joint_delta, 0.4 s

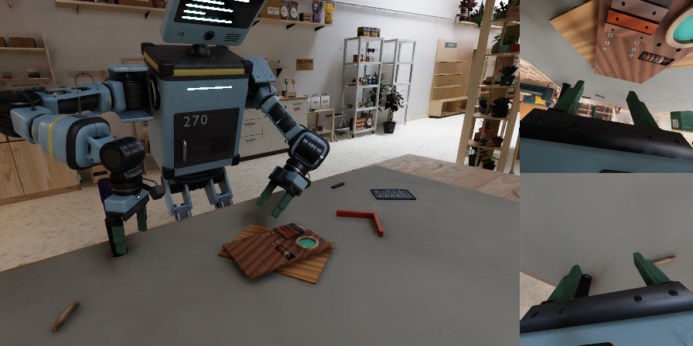R joints 103 64 -101 105 -98 79 -8, 443 -370 112, -5 -6 -100, 78 -63 -1, 90. L joints 64 15 -45 82 74 -76 128, 515 -17 116, -4 -70 -71, 100 -7 0, 74. Torso joints 457. Base. Camera 1143 -446 472, -80 51 -31, 55 83 -3

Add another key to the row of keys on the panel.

R500488494431535515680500 L498618496620486418546500 B500500500
